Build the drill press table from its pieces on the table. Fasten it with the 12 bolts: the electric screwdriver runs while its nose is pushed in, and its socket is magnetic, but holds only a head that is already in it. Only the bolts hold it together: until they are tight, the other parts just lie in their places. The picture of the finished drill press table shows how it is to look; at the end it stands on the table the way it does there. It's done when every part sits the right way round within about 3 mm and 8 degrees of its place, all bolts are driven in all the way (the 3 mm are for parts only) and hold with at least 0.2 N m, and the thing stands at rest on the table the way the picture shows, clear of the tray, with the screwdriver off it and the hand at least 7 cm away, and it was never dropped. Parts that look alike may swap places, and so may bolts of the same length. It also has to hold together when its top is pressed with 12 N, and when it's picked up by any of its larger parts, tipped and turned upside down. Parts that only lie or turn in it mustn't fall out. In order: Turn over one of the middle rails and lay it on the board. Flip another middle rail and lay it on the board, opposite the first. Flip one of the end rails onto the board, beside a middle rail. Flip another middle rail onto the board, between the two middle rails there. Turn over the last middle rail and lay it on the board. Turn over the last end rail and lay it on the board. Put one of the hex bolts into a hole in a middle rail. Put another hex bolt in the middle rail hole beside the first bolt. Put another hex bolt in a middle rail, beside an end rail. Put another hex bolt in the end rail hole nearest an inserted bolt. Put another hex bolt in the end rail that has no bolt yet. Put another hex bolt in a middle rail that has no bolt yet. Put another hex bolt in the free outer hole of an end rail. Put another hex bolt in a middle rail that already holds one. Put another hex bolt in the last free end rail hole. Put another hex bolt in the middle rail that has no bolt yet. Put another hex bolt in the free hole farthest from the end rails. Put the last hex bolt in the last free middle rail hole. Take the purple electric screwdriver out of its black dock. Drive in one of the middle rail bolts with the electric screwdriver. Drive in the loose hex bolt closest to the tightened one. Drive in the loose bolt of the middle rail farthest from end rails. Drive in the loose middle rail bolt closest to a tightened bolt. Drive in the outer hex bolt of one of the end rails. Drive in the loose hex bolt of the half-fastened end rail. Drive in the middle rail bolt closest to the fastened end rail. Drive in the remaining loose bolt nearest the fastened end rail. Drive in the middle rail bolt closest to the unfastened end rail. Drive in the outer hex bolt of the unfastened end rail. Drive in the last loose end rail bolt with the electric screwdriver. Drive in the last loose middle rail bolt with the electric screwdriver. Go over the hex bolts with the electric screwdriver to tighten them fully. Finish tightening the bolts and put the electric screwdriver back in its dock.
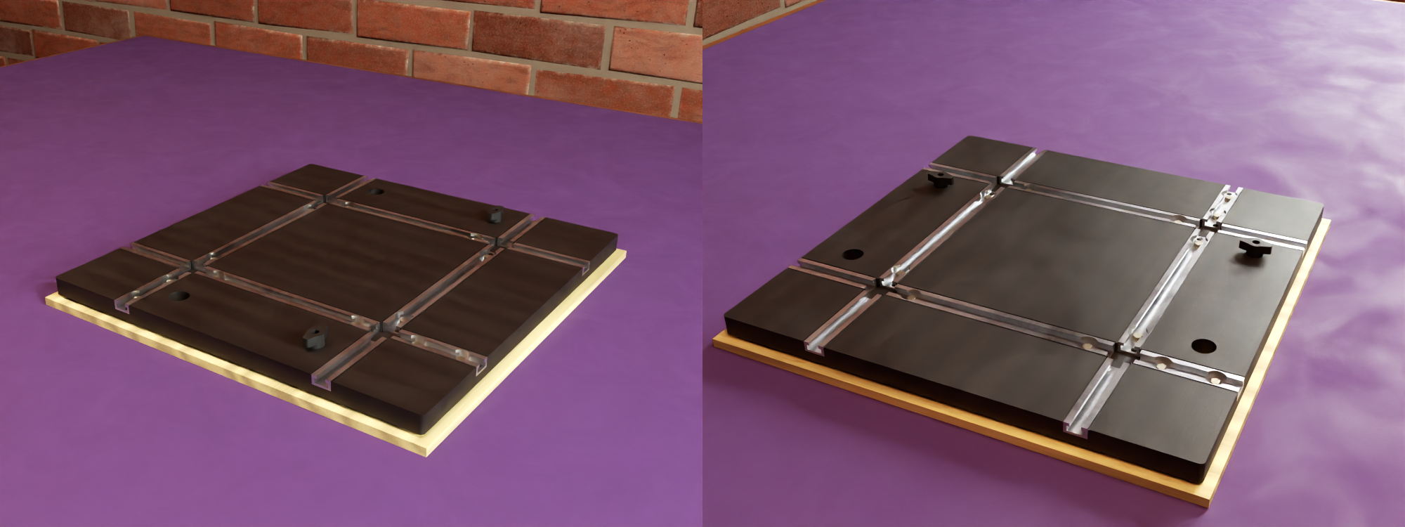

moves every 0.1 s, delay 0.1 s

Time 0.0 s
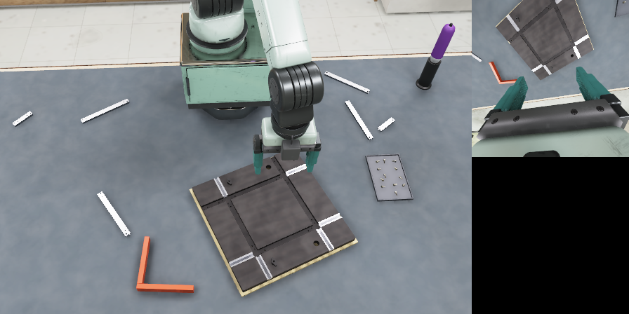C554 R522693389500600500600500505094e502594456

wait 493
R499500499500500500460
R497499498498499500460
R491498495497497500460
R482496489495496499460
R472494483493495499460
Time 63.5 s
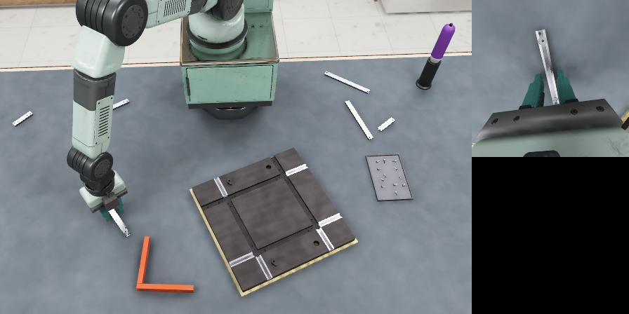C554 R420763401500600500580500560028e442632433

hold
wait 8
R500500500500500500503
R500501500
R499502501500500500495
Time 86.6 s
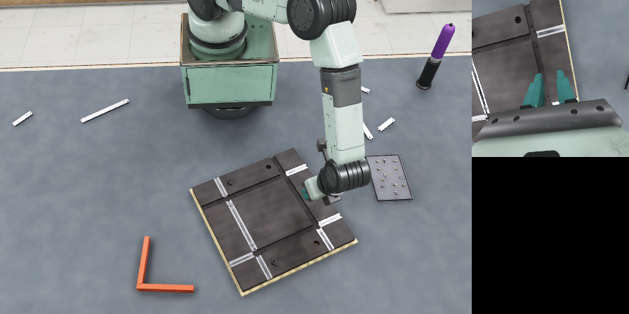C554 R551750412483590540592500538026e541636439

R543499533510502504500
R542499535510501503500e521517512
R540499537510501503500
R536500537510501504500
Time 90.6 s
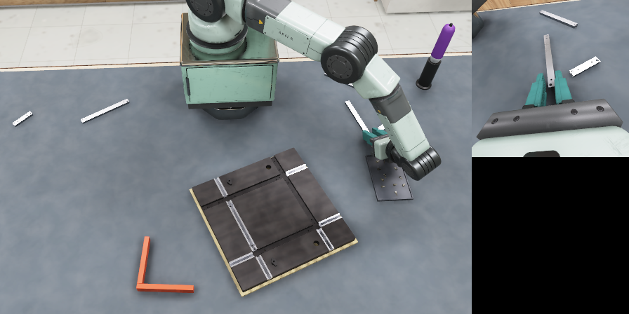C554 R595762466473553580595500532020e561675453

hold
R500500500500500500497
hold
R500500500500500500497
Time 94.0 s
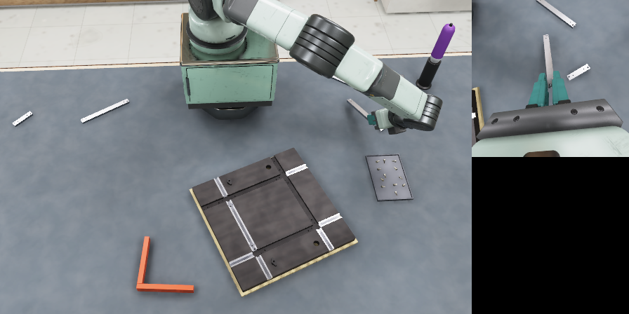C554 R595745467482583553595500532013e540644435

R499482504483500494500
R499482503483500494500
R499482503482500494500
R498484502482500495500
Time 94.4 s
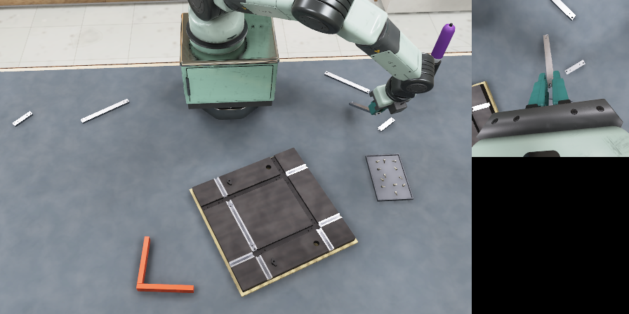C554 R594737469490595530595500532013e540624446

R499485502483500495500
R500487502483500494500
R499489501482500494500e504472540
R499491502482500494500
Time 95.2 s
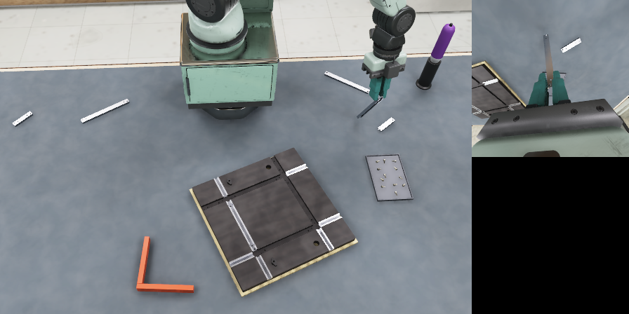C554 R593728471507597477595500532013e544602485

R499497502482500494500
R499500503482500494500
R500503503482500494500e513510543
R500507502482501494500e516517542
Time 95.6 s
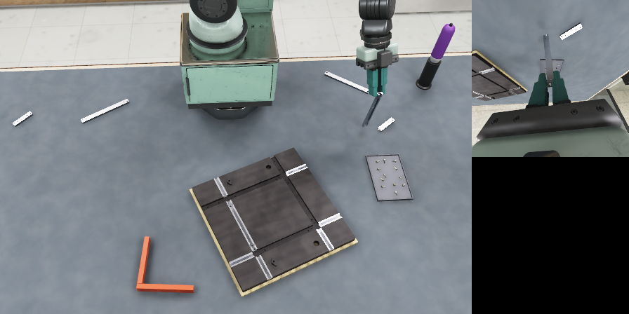C554 R593727472516586452595500532013e549604506

R499512502482501494500
R498513507485500495500
R496513513489500496500
R493514520496500498500
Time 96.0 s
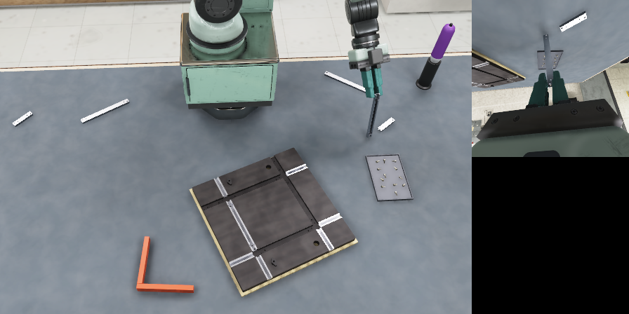C554 R593732474522571433595500532013e556613521

R491516526503500501500
R491519527507500503500
R492521526509500504500
R492523525513500504500
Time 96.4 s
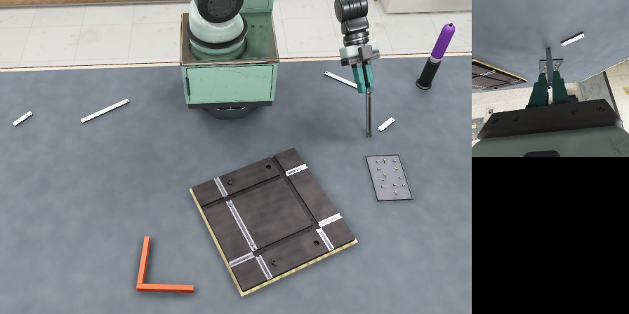C554 R589738485522573435595500532014e558616525

R492523522515500505500
R493524519517500506500
R495525516517500505500e507506485
R496525513517500505500
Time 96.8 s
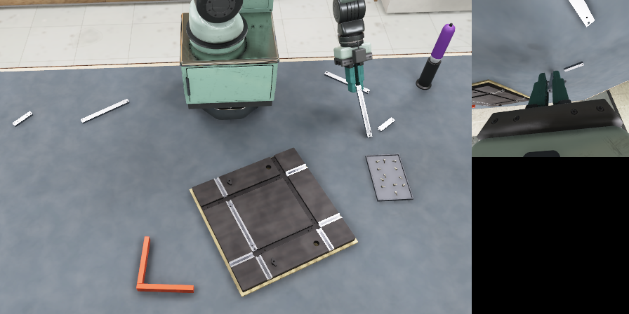C554 R586748494516587453595500532014e560618520

R496525512517500506500
R497521509517500506500
R497517506518500506500
R499512504516500505500
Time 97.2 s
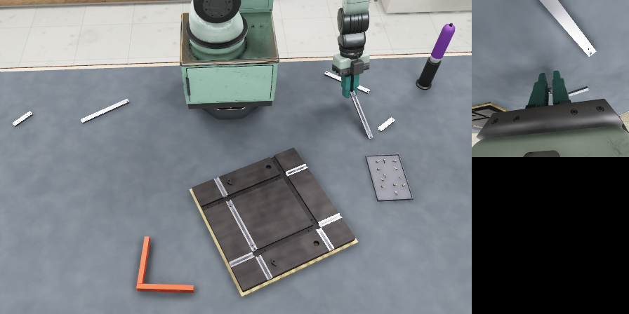C554 R584759499508597475595500532014e564622508

R500510502514500504500
R500509501512500504500
R500507501509500503500
R500505501506500502500
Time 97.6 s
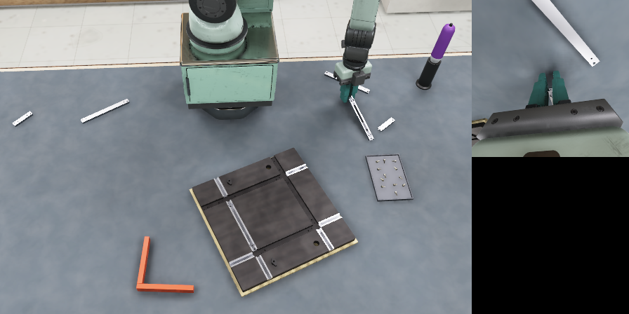C554 R584763500501600495595500532014e565626489

R500503501504500501514
R499501500
hold
hold
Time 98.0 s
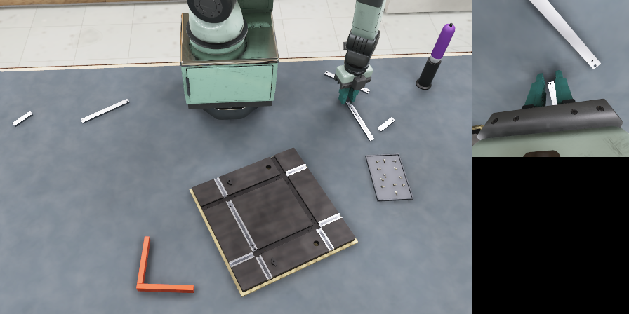C554 R584764500500600500595500532027e565627484

hold
R501500497
R502499492
R504499485
R507498479
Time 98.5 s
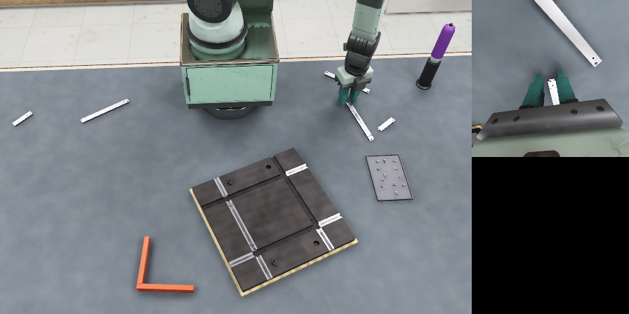C554 R584764498500600499595500532027e564628480

R509498475
R510497473
R508497476
R507498479
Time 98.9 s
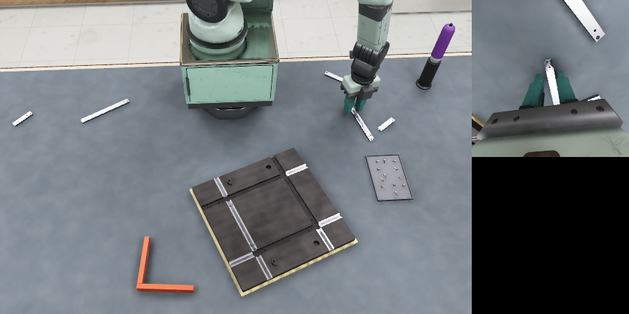C554 R588763487500600500595500532027e560629468

R505500485
R503500490
hold
R501500499
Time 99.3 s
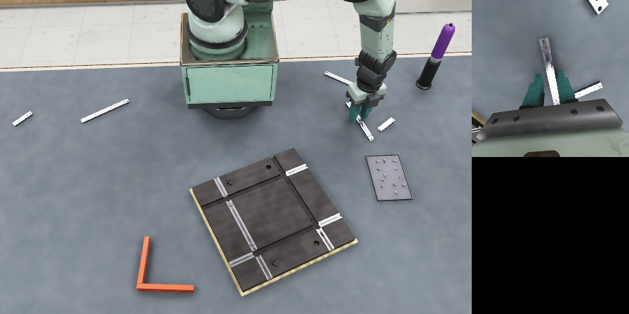C554 R590762481500600500595500532027e558630464

R500500500
hold
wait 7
R500500500500500500503
R501501500
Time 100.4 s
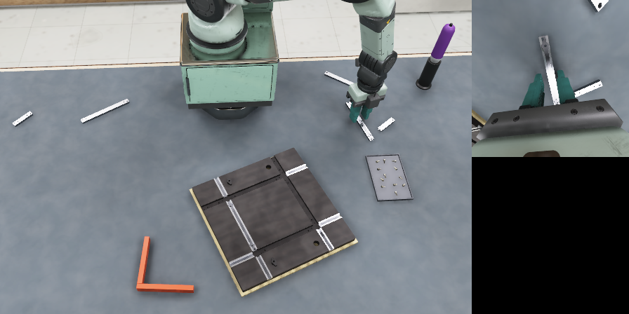C554 R590762481500600500595500532028e558630464

R501502499
R501503498500500500495
R502504497
R502504498
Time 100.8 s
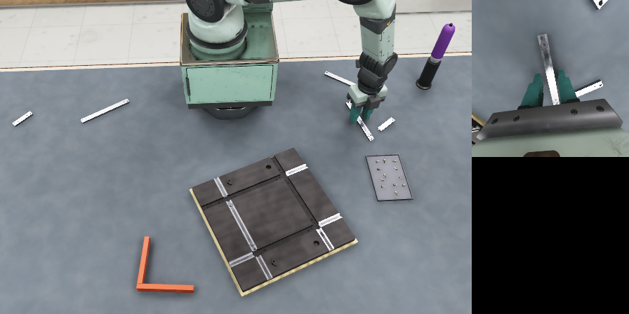C554 R591764480500600500595500532025e559632464

R501503499
R500501499
hold
R500500500500500500474
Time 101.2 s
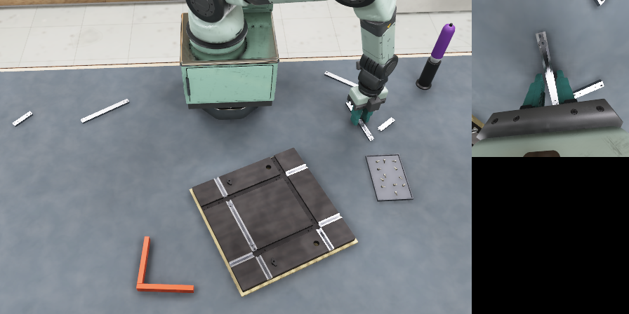C554 R591764480500600500595500532025e559632464

hold
hold
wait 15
R500499500
R500495500
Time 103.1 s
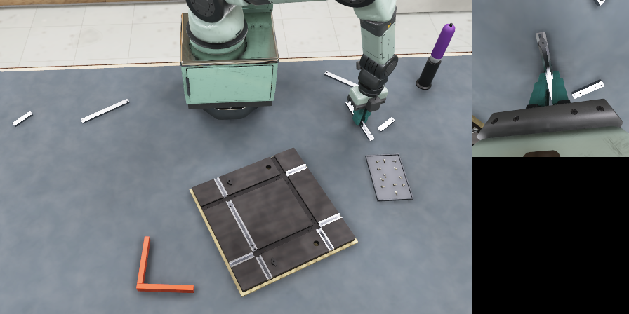C554 R591764480500600500595500532013e559632464

R500490499
R496482494e486487489
R490476487501499500500
R482480475501498499500
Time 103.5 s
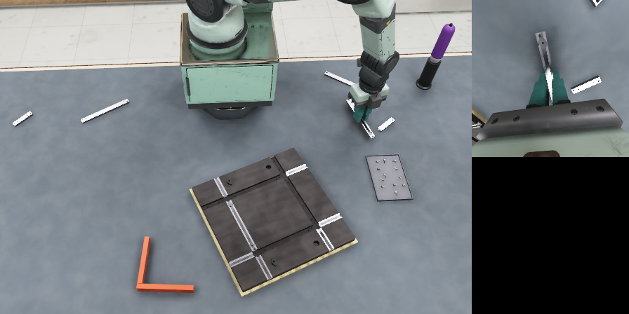C554 R590758478500600500595500532013e553627460

R474486464501498498500
R471490459501498498500
R469491456
R468493457500498499500
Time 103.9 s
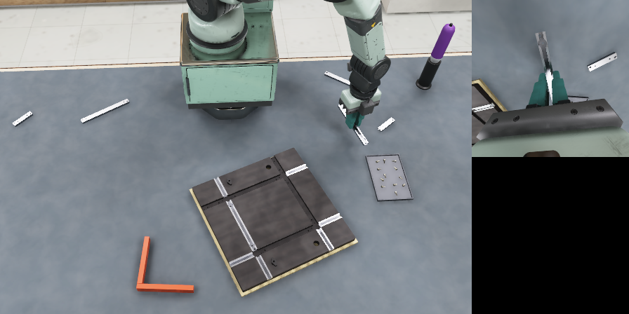C554 R578752462503600501594497535013e539620449

R469495457501498499500
R470496457501498499500e458500470
R470496455
R470497458500499499500
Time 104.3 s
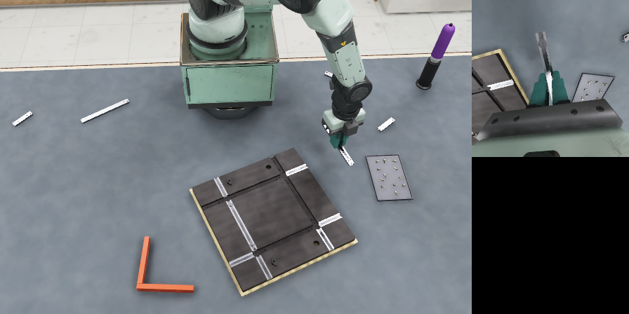C554 R565750443505600502592495538013e521619437

R469498458500498498500
R469500458e453509478
R470503458501498499500
R470506459501498498500
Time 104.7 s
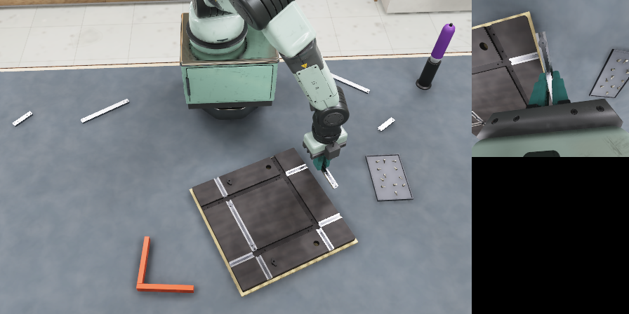C554 R551749424506600503591493540013e501623427

R474508465
R480512473500499499500
R488515484500498499500
R494513492
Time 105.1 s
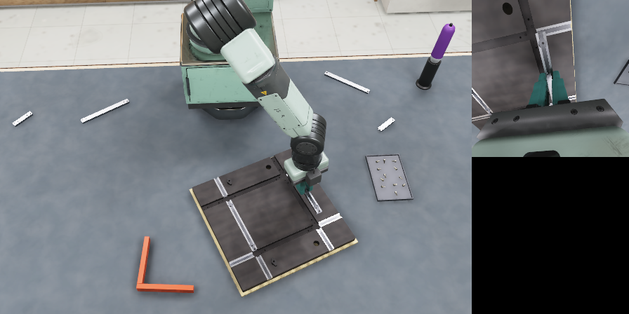C554 R541754411509600505590490542013e490630422

R499509497
R500505499
hold
hold
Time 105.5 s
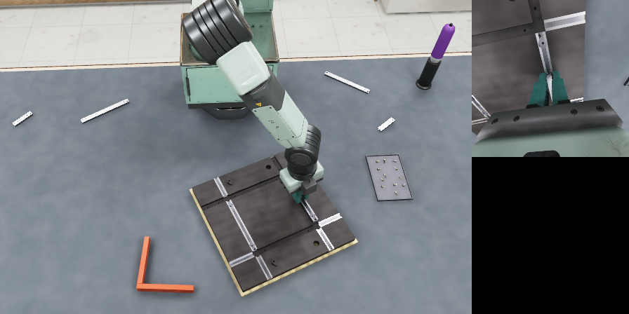C554 R540757409509600504590490543013e490632421

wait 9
R500501500
R500502500
R501503499500500499500
R501503499
R500502500
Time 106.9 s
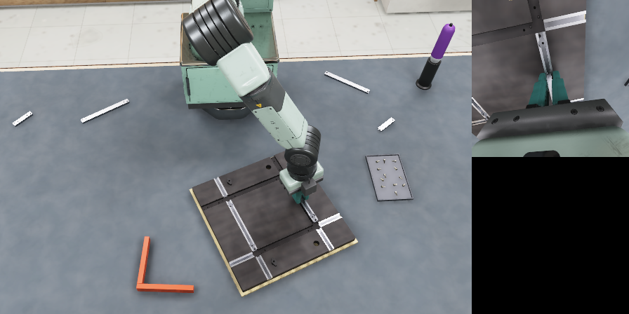C554 R540758409510599504590489543013e490633421

R500502500
hold
R499501499
R498500499500500501500
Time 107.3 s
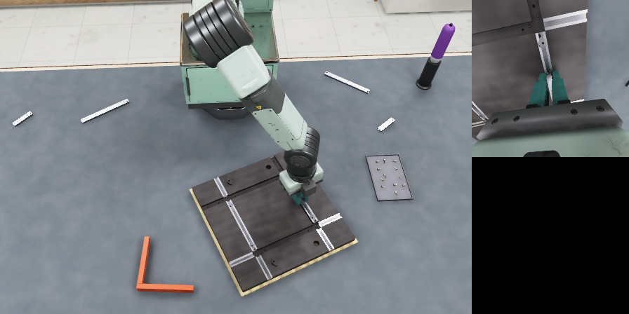C554 R540759409510599504590489543013e491633421

R498500499499500502500
R500501500498500503500
R500502501498500505500
R500501501498500506500
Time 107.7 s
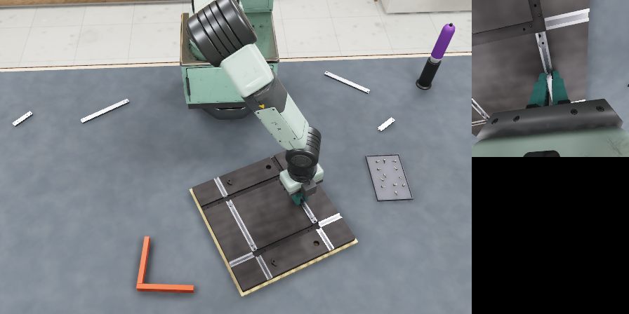C554 R540759409506600503590493543013e495632422

R500501500498500505500
R501500499498500503500
hold
R500500500
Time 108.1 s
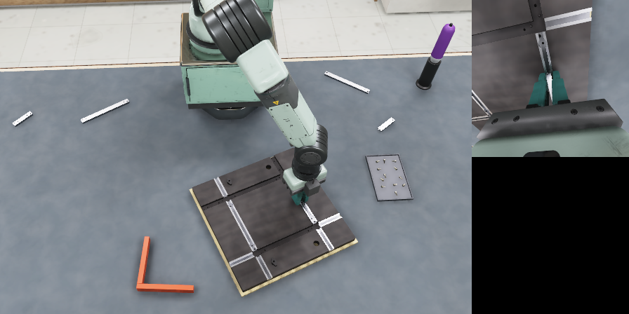C554 R540760409500600500590500543013e500631423

hold
hold
R500500500500500500515
R500500500500500500506
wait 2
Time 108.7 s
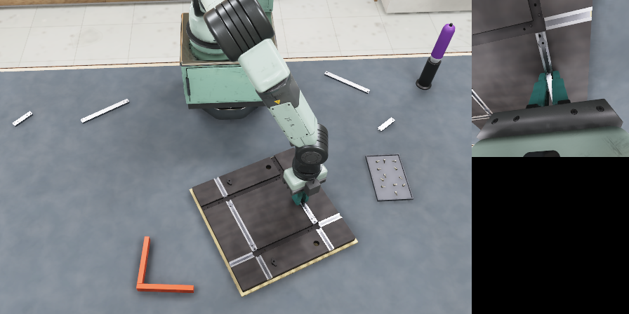C554 R540760409500600500590500543019e500631423

R500499500
R500497500
R500496500500500500489
R500497500
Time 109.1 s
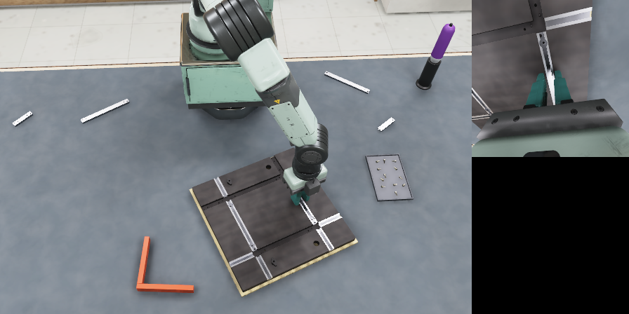C554 R540759409500600500590500543012e499630423

hold
hold
R500501500
R500504500
R500505500
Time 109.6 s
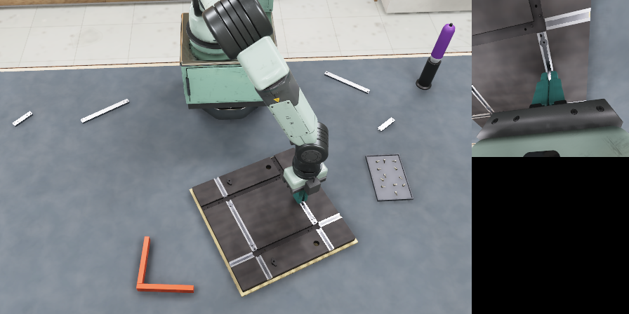C554 R540759409500600500590500543005e499631423

R501504500
R501503500
hold
hold
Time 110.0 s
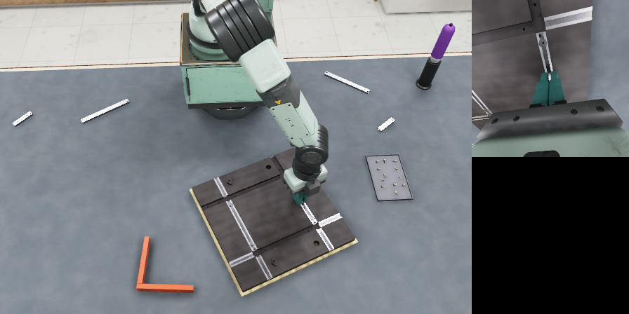C554 R540760409500600500590500543005e500631423

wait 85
R500498500
R500492501500500500521
R502487502502503501500
R506485505505507502500
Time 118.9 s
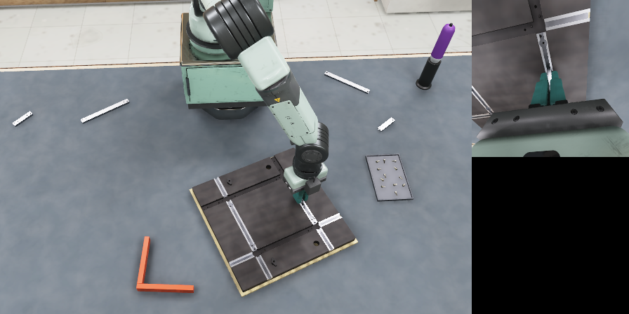C554 R541757410499600501591500541022e499629423

R511488511508511503500
R517491516510513503500
R521494521511514503500e504511495
R524495524511514503500
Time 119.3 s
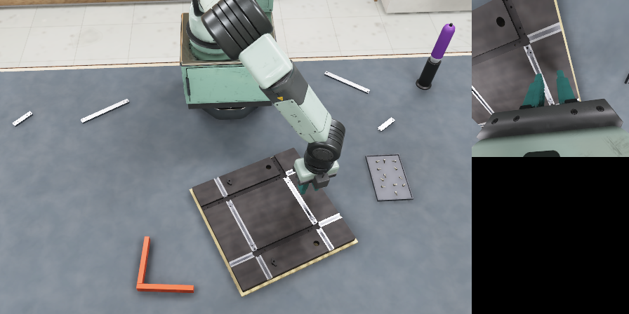C554 R547752416496599515597500524026e499632422

R526497525511514502500
R528498526511514501500
R529499528512515500500
R529499528512515500500
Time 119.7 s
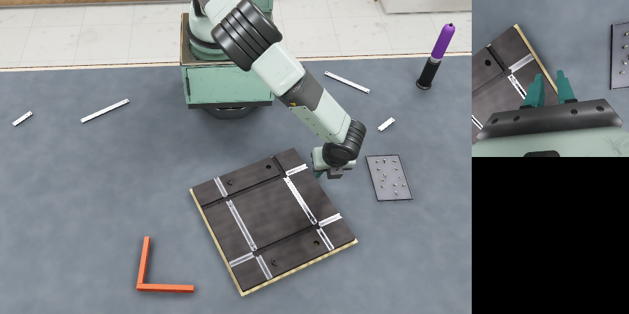C554 R558751426498595530600500505026e503635421

R530499528511514499500
R530498529511513499500e506515496
R530499529511513498500
R531500529510514497500
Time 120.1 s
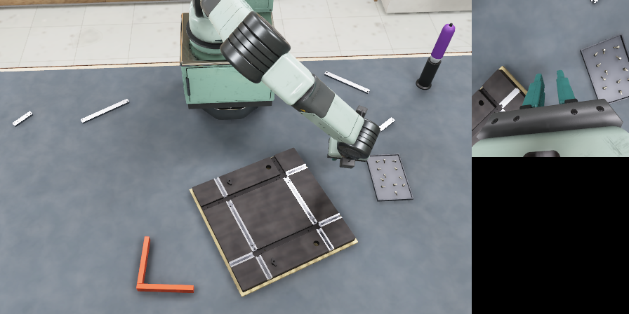C554 R573751441509588547598500481026e508644419

R531500529510514497500
R531499529511514497500
R531499528510514496500
R530501527509514495500
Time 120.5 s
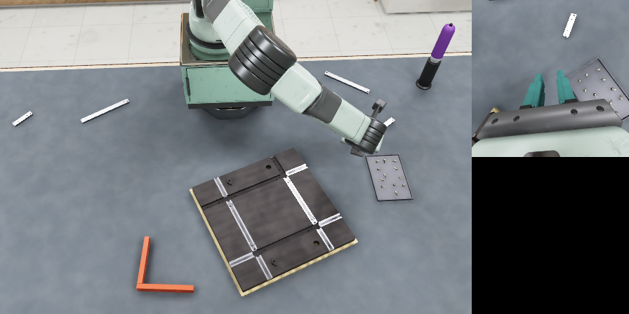C554 R586751453524579556592500460026e511650419

R529502528510514494500e499524495
R527502526510514494500
R526503524509515494500
R524504523509515493500
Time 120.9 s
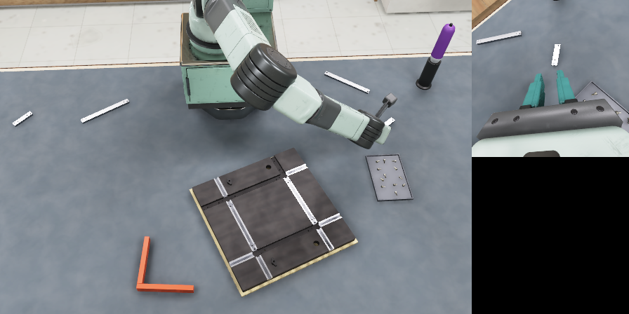C554 R597752464540569560583500444026e512658417

R521505521508514492500
R517507517507513493500
R511508512506511494500
R507509507505509494500
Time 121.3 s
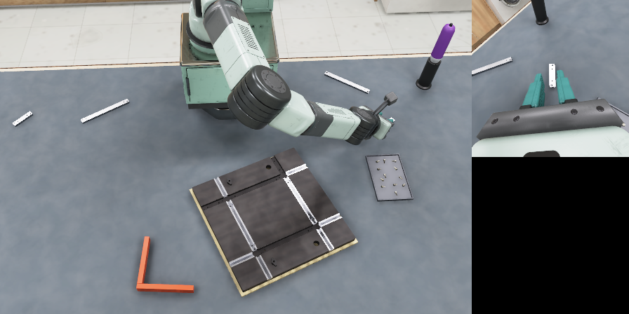C554 R606755472560556557568500427026e509674416

R503508503503505496500
R501508501501502499500
R500505500
hold
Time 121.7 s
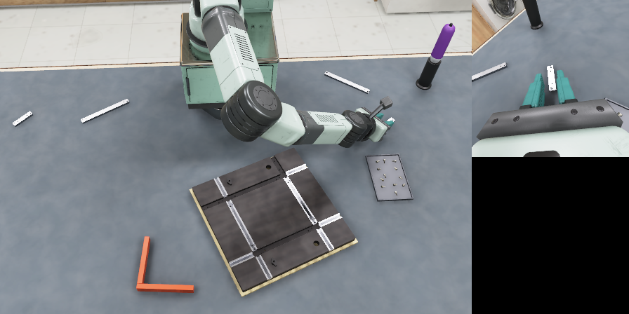C554 R607758473565553555565500424026e506681416

hold
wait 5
R500501500
hold
R500502500
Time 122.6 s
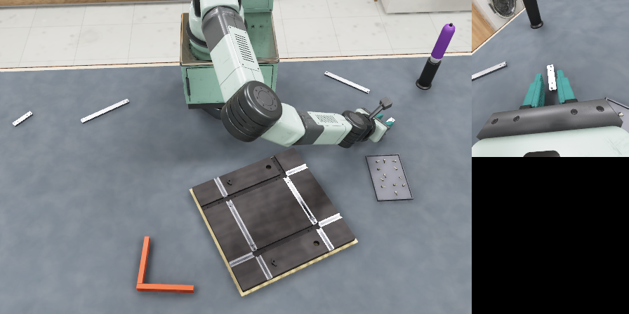C554 R607758473565553555565500424026e506681416

R500504500
R500507500
R500507500
R500506500
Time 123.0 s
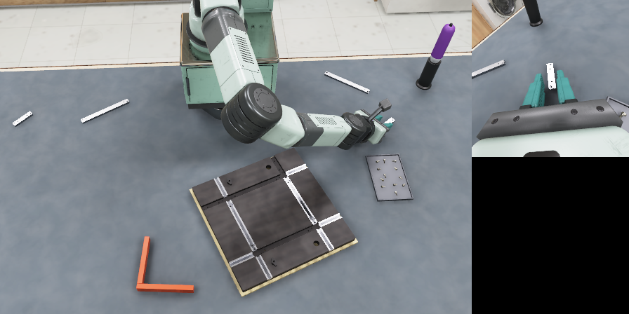C554 R607760473565553555565500424026e506683416

R500504500
R500503500
hold
hold
